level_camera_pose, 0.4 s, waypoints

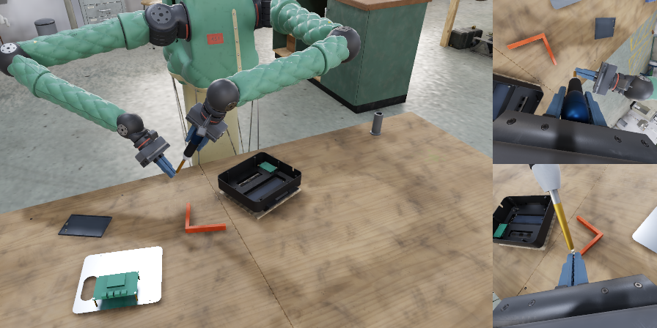R -268 768 1065, 62 71 -32, -46 0 -89, 2. L -172 621 1018, -47 85 24, -76 -53 38, 34. Camera 913, -1 57 82, 100 2 0
R433692516562571468454500411002 L457655505453585524424447538034

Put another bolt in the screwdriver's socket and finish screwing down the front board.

R434691516562571467455498411000 L457655505453585524425447538000
